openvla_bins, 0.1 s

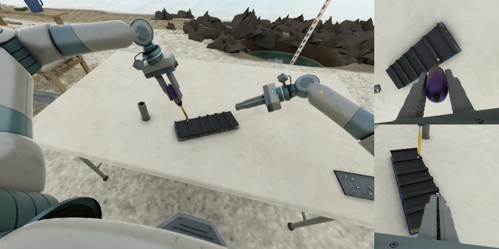R 245 -85 687, -80 23 56, 23 -75 62, 2. L -50 -123 624, 38 66 65, -90 8 44, 33. Base. Head 14 50. Camera 1337, 0 -64 -77

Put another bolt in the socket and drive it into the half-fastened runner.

128 128 128 128 128 128 0 139 120 122 128 129 127 0 128 128 128 128 128
